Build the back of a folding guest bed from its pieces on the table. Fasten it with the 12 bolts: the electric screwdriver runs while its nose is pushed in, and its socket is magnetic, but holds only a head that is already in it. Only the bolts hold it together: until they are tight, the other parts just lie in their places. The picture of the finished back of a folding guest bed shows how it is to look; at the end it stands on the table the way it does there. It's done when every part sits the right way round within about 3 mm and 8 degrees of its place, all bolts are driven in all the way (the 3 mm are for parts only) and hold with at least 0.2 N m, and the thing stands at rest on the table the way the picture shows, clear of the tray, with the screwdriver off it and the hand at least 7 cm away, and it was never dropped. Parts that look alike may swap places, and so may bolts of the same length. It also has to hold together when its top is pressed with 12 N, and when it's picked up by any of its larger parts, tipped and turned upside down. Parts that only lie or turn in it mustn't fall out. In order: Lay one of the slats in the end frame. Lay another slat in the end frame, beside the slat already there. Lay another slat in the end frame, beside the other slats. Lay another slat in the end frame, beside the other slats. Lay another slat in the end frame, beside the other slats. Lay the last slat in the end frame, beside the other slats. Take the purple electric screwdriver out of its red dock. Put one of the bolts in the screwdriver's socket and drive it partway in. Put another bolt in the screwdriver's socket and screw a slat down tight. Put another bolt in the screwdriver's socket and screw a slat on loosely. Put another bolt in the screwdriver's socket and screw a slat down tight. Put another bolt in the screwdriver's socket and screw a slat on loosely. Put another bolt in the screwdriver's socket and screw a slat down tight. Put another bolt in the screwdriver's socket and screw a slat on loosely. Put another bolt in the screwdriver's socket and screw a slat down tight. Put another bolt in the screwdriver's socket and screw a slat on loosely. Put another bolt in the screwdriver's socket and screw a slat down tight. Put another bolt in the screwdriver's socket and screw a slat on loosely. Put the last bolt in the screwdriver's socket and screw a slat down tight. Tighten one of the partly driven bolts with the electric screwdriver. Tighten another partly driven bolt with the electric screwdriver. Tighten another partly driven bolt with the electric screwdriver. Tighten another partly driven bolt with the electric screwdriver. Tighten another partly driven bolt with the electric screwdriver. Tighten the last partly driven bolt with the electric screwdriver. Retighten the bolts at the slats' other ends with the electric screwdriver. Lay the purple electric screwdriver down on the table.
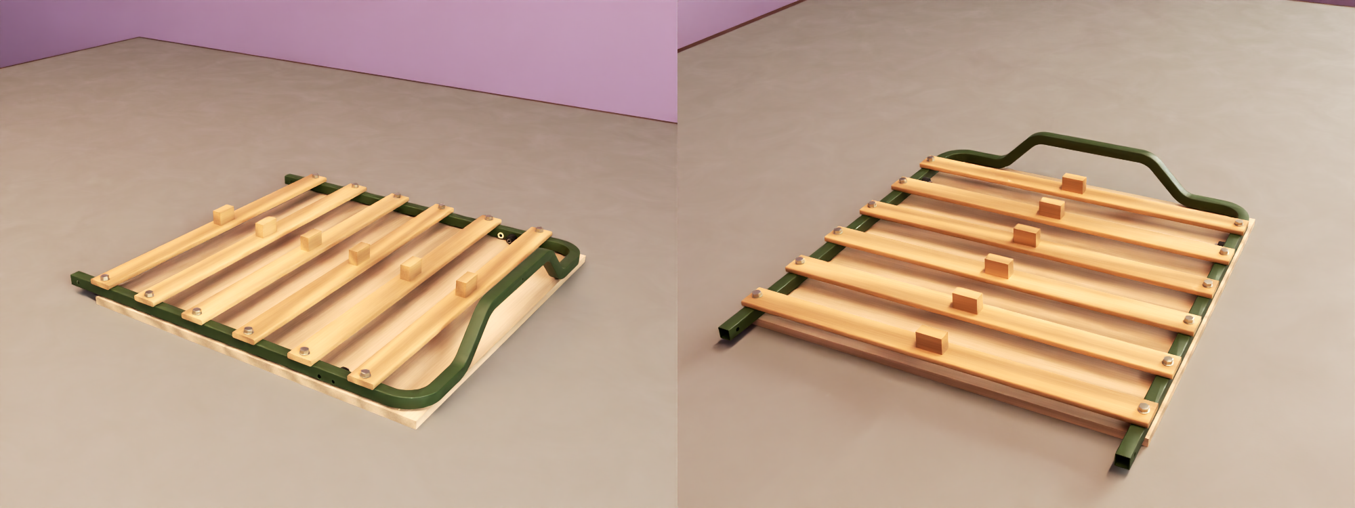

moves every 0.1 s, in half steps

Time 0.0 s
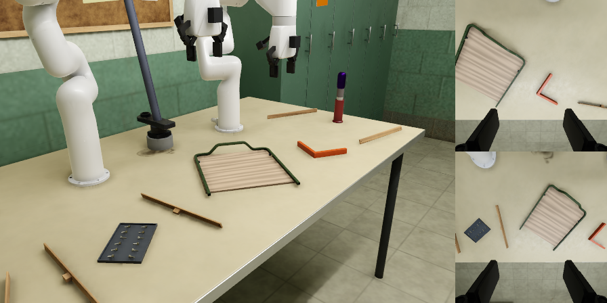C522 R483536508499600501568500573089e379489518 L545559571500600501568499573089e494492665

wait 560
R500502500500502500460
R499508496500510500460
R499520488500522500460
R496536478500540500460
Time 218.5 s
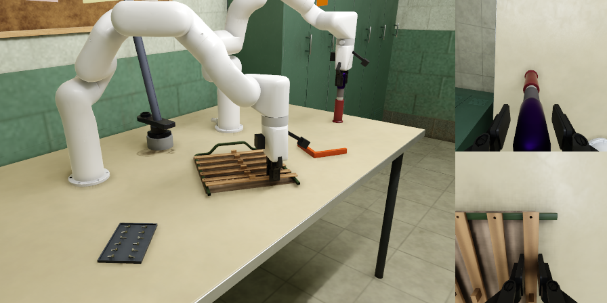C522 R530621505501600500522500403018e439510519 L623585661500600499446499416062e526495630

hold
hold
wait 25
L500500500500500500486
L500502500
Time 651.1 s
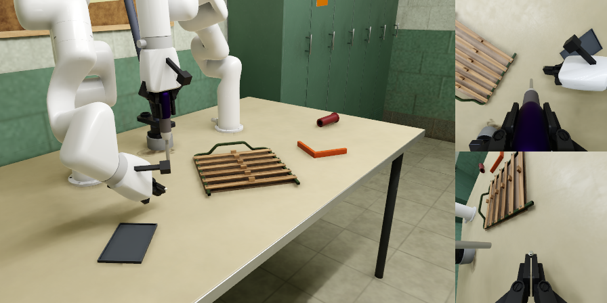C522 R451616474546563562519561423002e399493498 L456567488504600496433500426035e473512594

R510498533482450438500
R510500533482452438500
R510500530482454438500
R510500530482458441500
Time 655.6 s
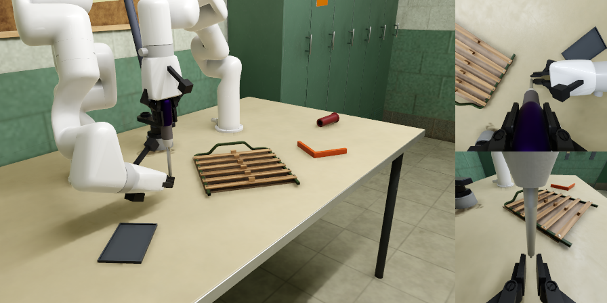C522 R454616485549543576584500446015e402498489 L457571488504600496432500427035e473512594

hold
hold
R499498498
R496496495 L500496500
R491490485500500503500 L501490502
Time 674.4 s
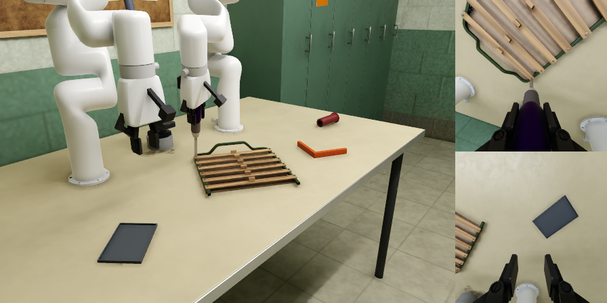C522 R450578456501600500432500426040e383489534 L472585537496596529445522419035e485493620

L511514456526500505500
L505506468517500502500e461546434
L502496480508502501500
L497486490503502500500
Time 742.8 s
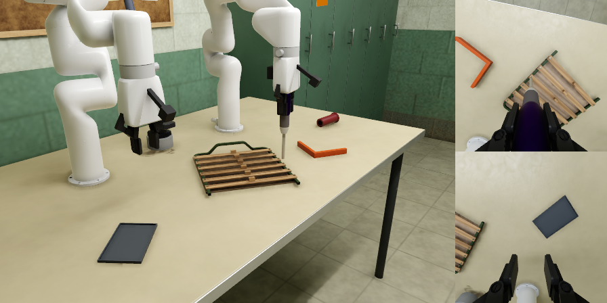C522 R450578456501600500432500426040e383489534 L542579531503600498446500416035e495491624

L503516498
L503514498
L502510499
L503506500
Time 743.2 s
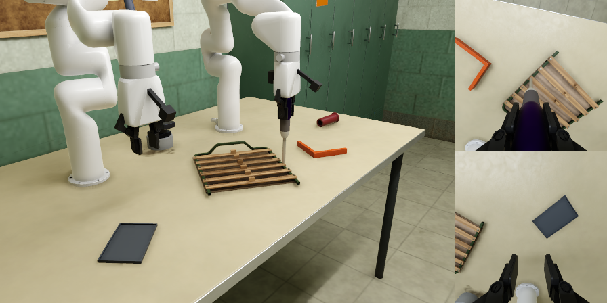C522 R450578456501600500432500426040e383489534 L543582531503600498446500416035e493491622

L500502500
hold
L498502501
hold
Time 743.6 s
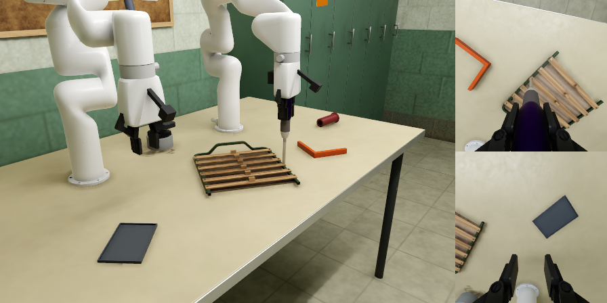C522 R450578456501600500432500426040e383489534 L543582531503600498446500416035e493491622

hold
hold
hold
hold
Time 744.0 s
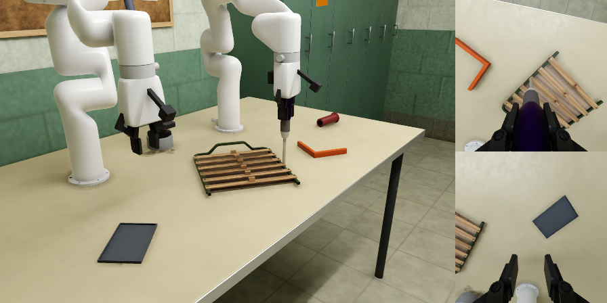C522 R450578456501600500432500426040e383489534 L543582531503600498446500416035e493491622

hold
hold
L498502501
L495502504
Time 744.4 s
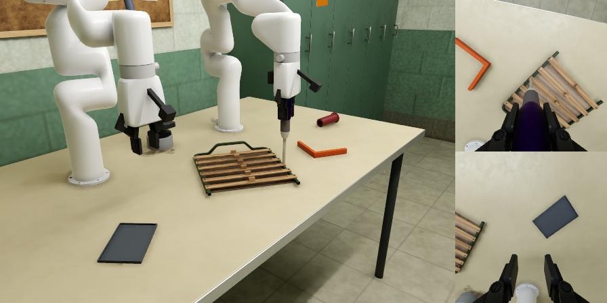C522 R450578456501600500432500426040e383489534 L543582531503600498446500416035e493491622

hold
hold
L500500500
hold
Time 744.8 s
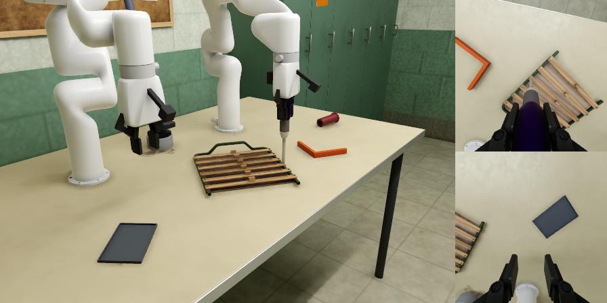C522 R450578456501600500432500426040e383489534 L543582531503600498446500416035e494491623

L502508499
L502516499
L500514500
hold
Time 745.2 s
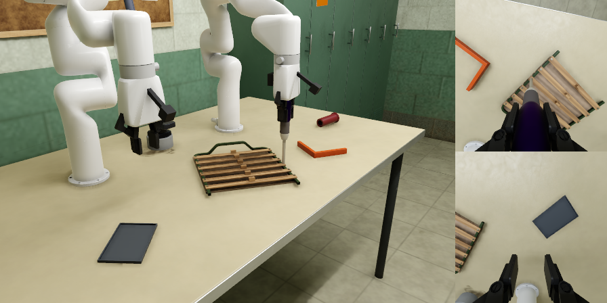C522 R450578456501600500432500426040e383489534 L543584531503600498446500416035e492492621

L498508501
hold
hold
hold
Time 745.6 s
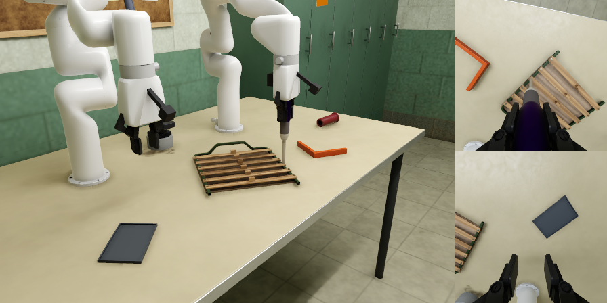C522 R450578456501600500432500426040e383489534 L543584531503600498446500416035e492492621

hold
hold
hold
L498508501
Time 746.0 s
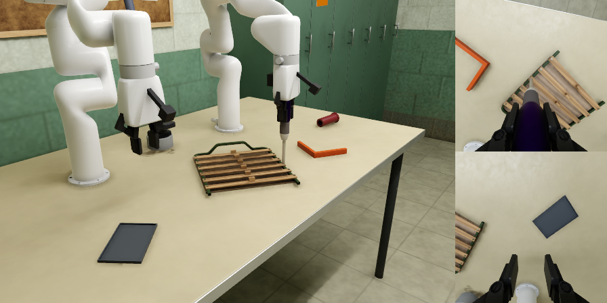C522 R450578456501600500432500426040e383489534 L543584531503600498446500416035e492492621

hold
L500508503
hold
L501508502
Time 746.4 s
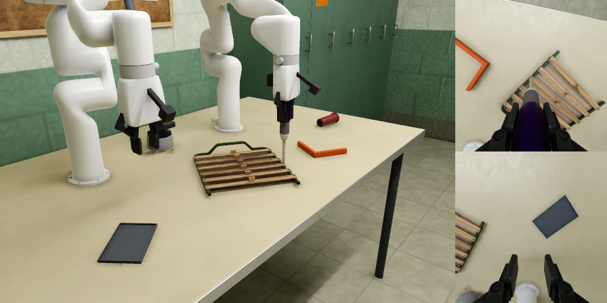C522 R450578456501600500432500426040e383489534 L543584531503600498446500416035e493492621

L498508501
L498508501
hold
hold
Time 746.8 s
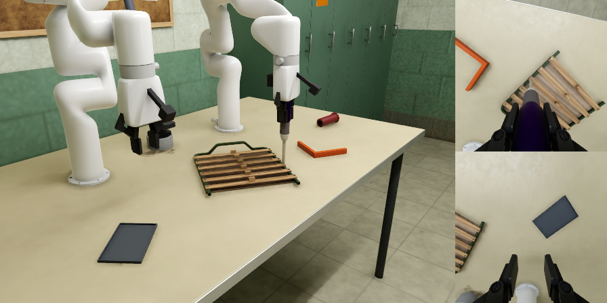C522 R450578456501600500432500426040e383489534 L543584531503600498446500416036e492492621

L500508503
hold
hold
hold
L500500503
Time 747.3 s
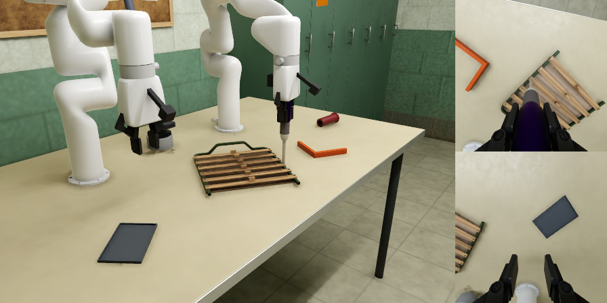C522 R450578456501600500432500426040e383489534 L543584531503600498446500416036e493492621

L500496503
L500504503
L501516502
hold
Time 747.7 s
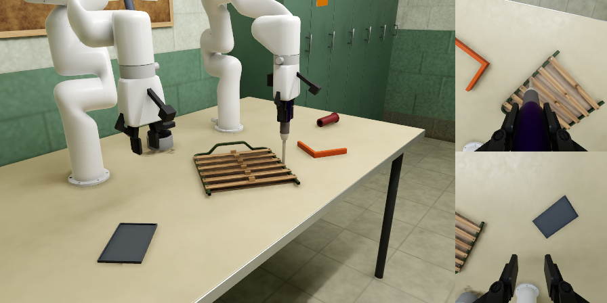C522 R450578456501600500432500426040e383489534 L543584531502600498446499416036e493492621

L498510501
hold
hold
hold
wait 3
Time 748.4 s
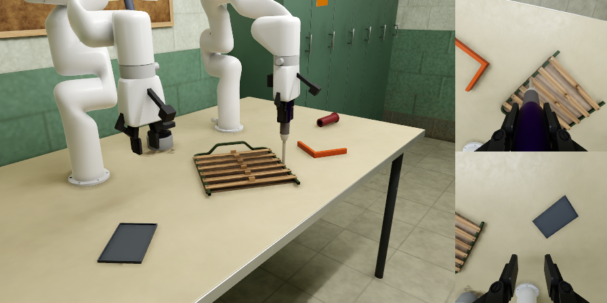C522 R450578456501600500432500426040e383489534 L543585531503600498446500416036e492492621

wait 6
L500508503
L501504502
L504500505497500502500
L510498510495500506500
L519498518489500511500
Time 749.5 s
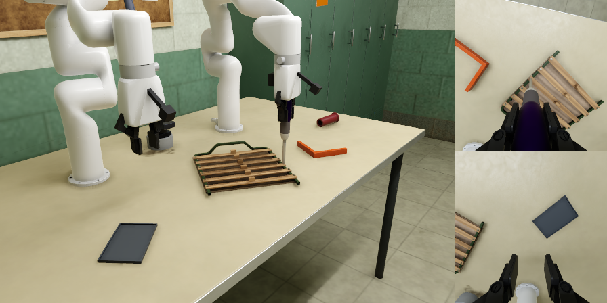C522 R450578456501600500432500426040e383489534 L544584532501600496446497416036e495491623

L529500528482500519500
L539506538475498527500e584492569
L545510541473498531500e574500566
L542512541474500528500
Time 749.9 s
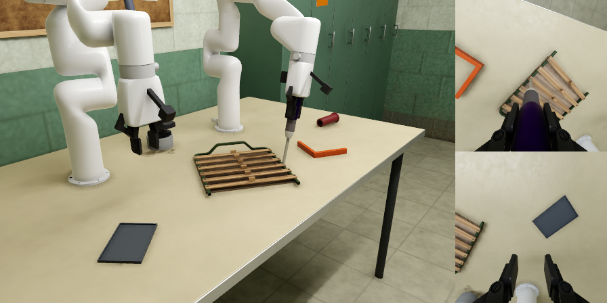C522 R450578456501600500432500426040e383489534 L550584537486597482448477418036e511490636

L535512536477500526500
L528508529482500519500
L518500519489500511500
L507490512495500506500
